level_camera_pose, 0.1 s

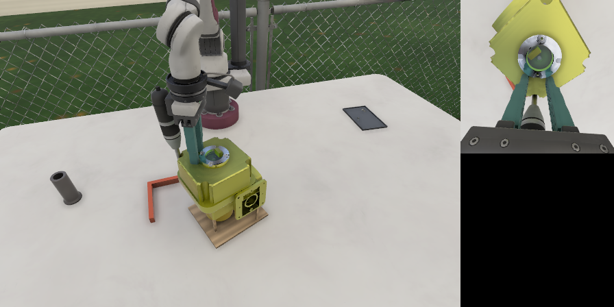R -84 353 415, -2 100 2, -17 1 -98, 28. Camera 561, -2 65 76, 100 4 0
R479588354498600502483501402028

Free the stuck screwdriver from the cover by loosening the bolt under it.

R480591354509600502483504401026
